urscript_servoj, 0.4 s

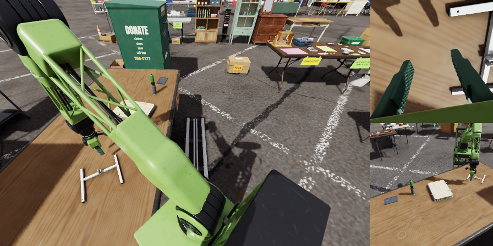R joints -14 42 121 1 17 110, 716 169 61, 0 0 -100, -99 12 0, 60. Torso joints 626. Base. Camera -2 138 790, 51 -49 -71, -70 -72 0
servoj([-0.2504, 0.7335, 2.1081, 0.0243, 0.3001, 1.9273])
rq_move(108)
set_torso([0.626])
set_base([0.000, 0.000, 0.0000])

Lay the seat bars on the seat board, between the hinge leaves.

set_base([-0.076, 0.082, -0.0789])
